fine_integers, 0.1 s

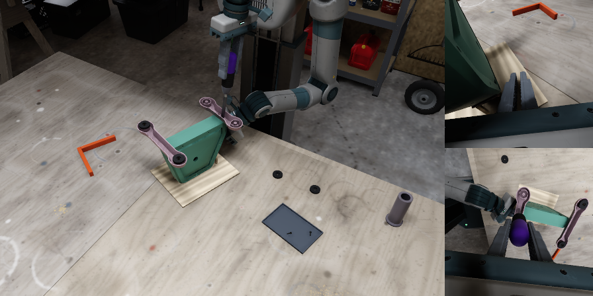R 443 125 344, 8 -6 -99, 97 -21 10, 33. L 486 27 22, 63 -54 -56, -66 -76 -1, 8. Base. Camera 1257 616 976, -61 -38 -70, -53 85 0
44340,12458,34400,23634,19104,399,3280,48584,2748,2222,23616,-8862,12551,792,0,0,0

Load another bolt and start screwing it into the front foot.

44614,12531,34504,23431,18968,919,110,48301,2822,-288,24090,-9035,11785,899,12,1,-1
